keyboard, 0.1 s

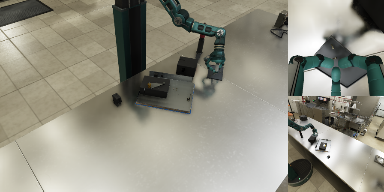R 450 904 1165, 0 100 0, 10 0 99, 10, tips 0 -13 135, 12 7 135, -11 6 135. Base. Camera 932, 0 69 72, 100 0 0

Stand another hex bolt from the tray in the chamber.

> f6 x10 thumb 0 -2 2 index 3 2 3 middle -4 2 3
